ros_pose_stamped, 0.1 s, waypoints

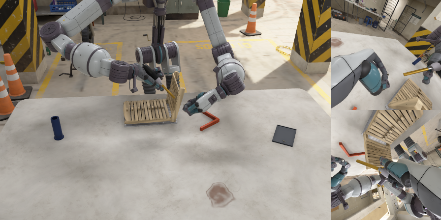R 477 -202 300, 17 97 19, -67 26 -69, 0, tips 86 117 97, 31 58 100, 6 49 87. L 606 -172 154, -66 -52 -55, -67 73 12, 0, tips 25 -49 133, 28 -65 135, 8 -55 84. Base. Camera 1711 -815 966, -75 37 -54, 44 90 0
right_pose: {position: {x: 0.4769, y: -0.2019, z: 0.3003}, orientation: {x: -0.564, y: 0.295, z: 0.231, w: 0.736}}
right_gripper: {position: 0.0000}
right_thumb: {thumb_x: 0.0861, thumb_y: 0.1166, thumb_z: 0.0975}
right_index: {index_x: 0.0314, index_y: 0.0577, index_z: 0.1002}
right_middle: {middle_x: 0.0064, middle_y: 0.0488, middle_z: 0.0865}
left_pose: {position: {x: 0.6056, y: -0.1718, z: 0.1540}, orientation: {x: 0.345, y: -0.809, z: 0.123, w: 0.460}}
left_gripper: {position: 0.0000}
left_thumb: {thumb_x: 0.0246, thumb_y: -0.0492, thumb_z: 0.1328}
left_index: {index_x: 0.0278, index_y: -0.0650, index_z: 0.1352}
left_middle: {middle_x: 0.0083, middle_y: -0.0547, middle_z: 0.0841}
base: {forward: 0.0000, left: 0.0000, turn_left: 0.000}

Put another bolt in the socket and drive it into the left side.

right_pose: {position: {x: 0.4767, y: -0.2016, z: 0.3002}, orientation: {x: -0.566, y: 0.297, z: 0.230, w: 0.734}}
right_thumb: {thumb_x: 0.0833, thumb_y: 0.1176, thumb_z: 0.0983}
right_index: {index_x: 0.0315, index_y: 0.0581, index_z: 0.0968}
right_middle: {middle_x: 0.0074, middle_y: 0.0511, middle_z: 0.0809}
left_pose: {position: {x: 0.5798, y: -0.1872, z: 0.1643}, orientation: {x: 0.327, y: -0.812, z: 0.120, w: 0.468}}
left_thumb: {thumb_x: 0.0253, thumb_y: -0.0519, thumb_z: 0.1316}
left_index: {index_x: 0.0286, index_y: -0.0622, index_z: 0.1336}
left_middle: {middle_x: 0.0083, middle_y: -0.0548, middle_z: 0.0848}
base: {forward: 0.0001, left: -0.0006, turn_left: 0.001}
